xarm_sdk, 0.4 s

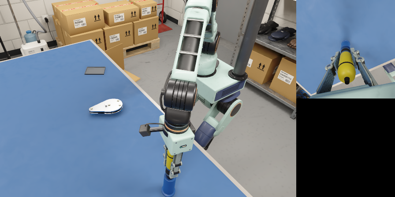R 489 360 147, 1 1 -100, -25 -97 -1, 33. Camera 769 655 752, -42 -64 -64, -84 54 1
arm.set_servo_cartesian([488.8, 360.3, 146.6, -179.5, -0.5, -14.4])
arm.set_gripper_position(205)

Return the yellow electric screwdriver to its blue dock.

arm.set_servo_cartesian([488.3, 359.2, 146.7, -180.0, -0.3, -14.4])
arm.set_gripper_position(378)
